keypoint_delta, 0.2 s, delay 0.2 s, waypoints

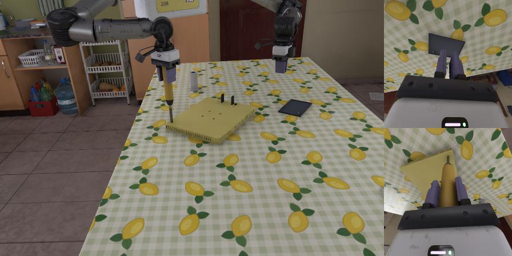R -111 359 1080, 0 100 0, -75 0 66, 31. L 348 407 1252, 0 100 0, 55 0 84, 11. Base. Camera 571, -3 47 88, 100 6 0

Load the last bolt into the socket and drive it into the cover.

R500504502476500521524500479 L499501499 B499500500
